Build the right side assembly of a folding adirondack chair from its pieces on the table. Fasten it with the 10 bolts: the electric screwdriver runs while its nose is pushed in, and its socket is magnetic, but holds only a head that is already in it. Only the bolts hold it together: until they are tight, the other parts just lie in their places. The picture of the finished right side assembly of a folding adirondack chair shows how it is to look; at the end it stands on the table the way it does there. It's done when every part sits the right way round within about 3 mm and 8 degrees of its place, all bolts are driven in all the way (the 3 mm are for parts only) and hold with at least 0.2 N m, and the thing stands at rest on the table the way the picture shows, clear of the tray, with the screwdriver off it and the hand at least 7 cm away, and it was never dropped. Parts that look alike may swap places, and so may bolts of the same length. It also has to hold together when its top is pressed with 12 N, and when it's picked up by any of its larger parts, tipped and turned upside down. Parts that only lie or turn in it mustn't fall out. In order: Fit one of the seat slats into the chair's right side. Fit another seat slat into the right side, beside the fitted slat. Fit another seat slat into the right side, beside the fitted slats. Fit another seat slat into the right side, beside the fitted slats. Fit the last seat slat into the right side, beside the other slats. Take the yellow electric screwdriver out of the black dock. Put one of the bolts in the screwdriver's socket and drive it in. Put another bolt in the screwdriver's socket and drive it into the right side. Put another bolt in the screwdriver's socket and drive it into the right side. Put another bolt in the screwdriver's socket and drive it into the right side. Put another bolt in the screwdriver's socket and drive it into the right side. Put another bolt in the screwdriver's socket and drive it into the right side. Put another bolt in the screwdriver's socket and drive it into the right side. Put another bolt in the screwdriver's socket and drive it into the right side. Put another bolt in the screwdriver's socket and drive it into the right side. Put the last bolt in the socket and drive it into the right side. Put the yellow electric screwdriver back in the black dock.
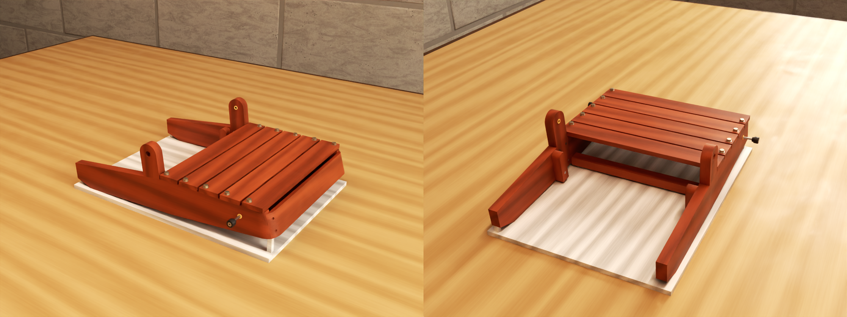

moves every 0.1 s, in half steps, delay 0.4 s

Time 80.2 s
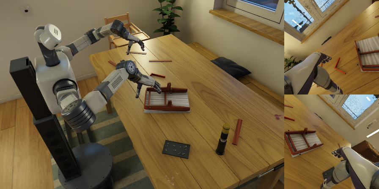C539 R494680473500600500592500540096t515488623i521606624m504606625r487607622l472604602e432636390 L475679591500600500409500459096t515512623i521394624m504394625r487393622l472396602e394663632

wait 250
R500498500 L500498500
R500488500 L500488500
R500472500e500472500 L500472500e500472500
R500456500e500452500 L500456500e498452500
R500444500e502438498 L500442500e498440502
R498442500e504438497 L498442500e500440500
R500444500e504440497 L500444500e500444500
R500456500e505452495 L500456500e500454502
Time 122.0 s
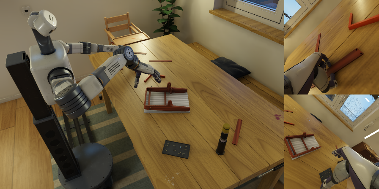C539 R493663473500600500592500540096t515488623i521606624m504606625r487607622l472604602e432618389 L465762671500600500401500483013t517472606i518434607m506455563r490458556l478458551e373686633

Rm501491478r502486460l505473455
Rm500497491r501499487l501496473
Rm500499494r500500498l500500491
Rm500500496r500500498
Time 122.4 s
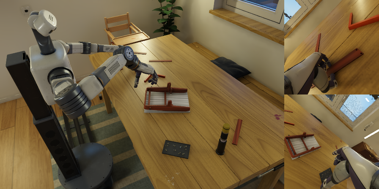C539 R493663473500600500592500540075t515488623i516605624m505552600r488554607l474565607e432618389 L465762671500600500401500483013t517472606i518434607m506455563r490457556l478458550e373686633

Rl500500498
hold
Rr500500498l500500498
Rr500500499l500500498
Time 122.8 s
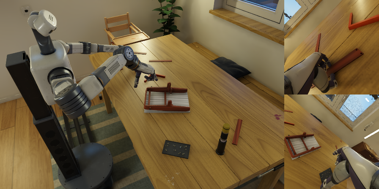C539 R493663473500600500592500540071t515488623i515605624m506543577r490540570l479539563e432618389 L465762671500600500401500483013t517472606i518434607m506455563r490457556l478458550e373686633

hold
R501502504505502503500
R499504506509506507500
R497508509516510511500
R496508513523516514500e495514493
R495510517532520519500e494516491
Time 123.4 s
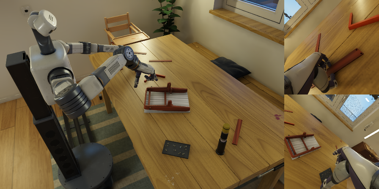C539 R493663473500600500592500540072t515488623i515605624m506543574r490540566l478539560e432618389 L465762671500600500401500483013t517472606i518434607m506455563r490457556l478458550e373686633

R493508521537524524500
R494506523544528531500e496526487
R494504525549532536500 Lt500493497
R497500529554536542500e494536487
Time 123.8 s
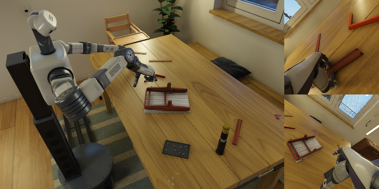C539 R492664474494599510594502534072t515488623i515605624m506543574r490540566l478539560e432620388 L465762671500600500401500483013t517472606i518434607m506455563r490457556l478458550e373687633

R499496533559538547500e496538487
R503490532564542552500e496540487
R508484533567546560500
R515482530570548567500e500554488
